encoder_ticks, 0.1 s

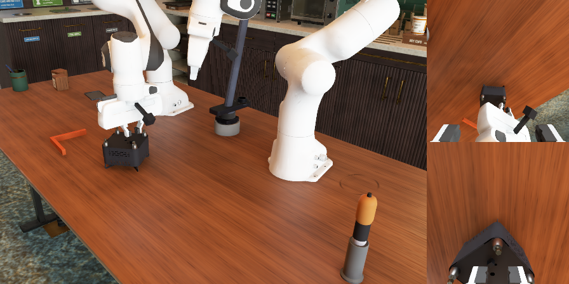R joints -8 29 55 126 -37 42 -198, 437 39 900, 0 0 -100, 100 0 0, 20. L joints 32 -54 9 166 10 57 -14, 288 158 1085, 12 -13 -98, 73 68 0, 80. Camera 975 980 1368, -61 -66 -43, -74 67 1
1953,2383,2672,3480,1627,2526,-207,20,2416,1437,2147,3941,2163,2699,1894,80

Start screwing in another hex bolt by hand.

1962,2390,2665,3473,1624,2536,-204,21,2416,1437,2147,3941,2163,2699,1894,80
